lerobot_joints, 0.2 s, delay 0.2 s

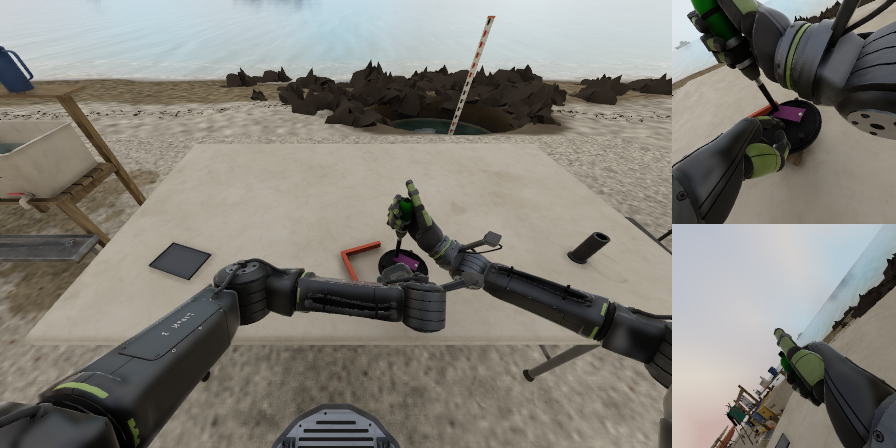R joints 48 57 -76 101 50 35 100, 489 -106 239, -1 98 22, 98 -4 22, 0, tips 68 95 78, 22 47 85, 5 34 73, -11 33 69, -28 44 75. L joints 60 -8 -90 95 20 -99 115, 392 -170 59, 7 -25 -97, -97 -26 -1, 0, tips 32 -78 94, 30 -113 120, 6 -40 64, -10 -38 59, -22 -38 55. Torso joints 380. Base. Head 0 45. Camera 103 -2 591, 71 0 -71, 0 -100 0
{"right_j1.pos": 47.5, "right_j2.pos": 56.5, "right_j3.pos": -75.7, "right_j4.pos": 101.0, "right_j5.pos": 50.5, "right_j6.pos": 35.4, "right_j7.pos": 100.0, "right_grip.pos": 0, "right_thumb_x.pos": 67.8, "right_thumb_y.pos": 95.3, "right_thumb_z.pos": 78.1, "right_index_x.pos": 21.6, "right_index_y.pos": 47.1, "right_index_z.pos": 85.4, "right_middle_x.pos": 5.4, "right_middle_y.pos": 34.3, "right_middle_z.pos": 72.6, "right_ring_x.pos": -11.0, "right_ring_y.pos": 32.6, "right_ring_z.pos": 69.0, "right_little_x.pos": -28.3, "right_little_y.pos": 44.3, "right_little_z.pos": 74.9, "left_j1.pos": 59.6, "left_j2.pos": -7.8, "left_j3.pos": -89.8, "left_j4.pos": 94.7, "left_j5.pos": 19.8, "left_j6.pos": -99.3, "left_j7.pos": 115.0, "left_grip.pos": 0, "left_thumb_x.pos": 32.2, "left_thumb_y.pos": -77.5, "left_thumb_z.pos": 94.4, "left_index_x.pos": 29.7, "left_index_y.pos": -112.6, "left_index_z.pos": 120.0, "left_middle_x.pos": 5.7, "left_middle_y.pos": -40.0, "left_middle_z.pos": 64.1, "left_ring_x.pos": -9.7, "left_ring_y.pos": -37.9, "left_ring_z.pos": 58.8, "left_little_x.pos": -21.7, "left_little_y.pos": -37.9, "left_little_z.pos": 54.5, "t1.pos": 379.9, "forward.pos": 0.0, "left.pos": 0.0, "turn_left.pos": 0.0, "pan.pos": 0.0, "tilt.pos": 45.0}

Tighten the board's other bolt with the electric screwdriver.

{"right_j1.pos": 47.6, "right_j2.pos": 56.7, "right_j3.pos": -75.7, "right_j4.pos": 101.2, "right_j5.pos": 50.4, "right_j6.pos": 35.1, "right_j7.pos": 100.0, "right_grip.pos": 0, "right_thumb_x.pos": 63.8, "right_thumb_y.pos": 95.9, "right_thumb_z.pos": 79.8, "right_index_x.pos": 21.7, "right_index_y.pos": 47.1, "right_index_z.pos": 80.4, "right_middle_x.pos": 5.1, "right_middle_y.pos": 36.4, "right_middle_z.pos": 67.1, "right_ring_x.pos": -11.1, "right_ring_y.pos": 35.0, "right_ring_z.pos": 64.5, "right_little_x.pos": -27.9, "right_little_y.pos": 43.1, "right_little_z.pos": 72.4, "left_j1.pos": 59.6, "left_j2.pos": -7.7, "left_j3.pos": -89.8, "left_j4.pos": 94.8, "left_j5.pos": 19.9, "left_j6.pos": -99.4, "left_j7.pos": 115.0, "left_grip.pos": 1, "left_thumb_x.pos": 33.1, "left_thumb_y.pos": -78.1, "left_thumb_z.pos": 93.9, "left_index_x.pos": 28.0, "left_index_y.pos": -108.5, "left_index_z.pos": 122.3, "left_middle_x.pos": 5.6, "left_middle_y.pos": -40.8, "left_middle_z.pos": 64.0, "left_ring_x.pos": -9.8, "left_ring_y.pos": -38.0, "left_ring_z.pos": 58.6, "left_little_x.pos": -21.5, "left_little_y.pos": -37.9, "left_little_z.pos": 54.5, "t1.pos": 379.9, "forward.pos": 0.1, "left.pos": -0.1, "turn_left.pos": 0.0, "pan.pos": 0.0, "tilt.pos": 45.0}
